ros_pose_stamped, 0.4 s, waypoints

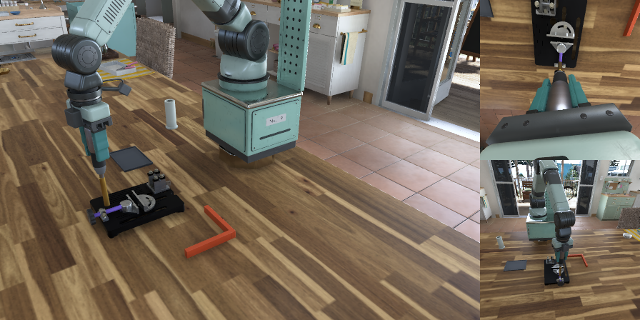R 507 99 203, -2 -1 -100, -24 97 0, 34. Camera 705 935 613, -51 -71 -47, -81 58 1
pose: {position: {x: 0.5075, y: 0.0989, z: 0.2034}, orientation: {x: 0.122, y: -0.992, z: 0.002, w: 0.008}}
gripper: {position: 0.0340}

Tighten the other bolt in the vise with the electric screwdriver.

pose: {position: {x: 0.5329, y: 0.1147, z: 0.2044}, orientation: {x: 0.133, y: -0.991, z: 0.000, w: 0.006}}
gripper: {position: 0.0000}
